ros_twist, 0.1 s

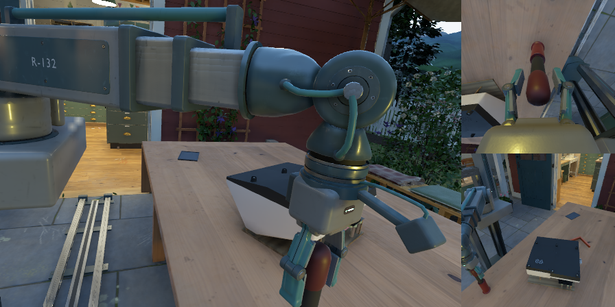R 466 -362 935, 0 1 -100, -96 -27 0, 54. Base. Camera 261 -583 1163, 35 90 -26, 94 -33 10

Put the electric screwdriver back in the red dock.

twist: {linear: {x: 0.000, y: 0.000, z: 0.000}, angular: {x: 0.00, y: 0.00, z: 0.00}}
gripper: {position: 0.060}
cmd_vel: {linear: {x: 0.000, y: 0.000}, angular: {z: 0.00}}
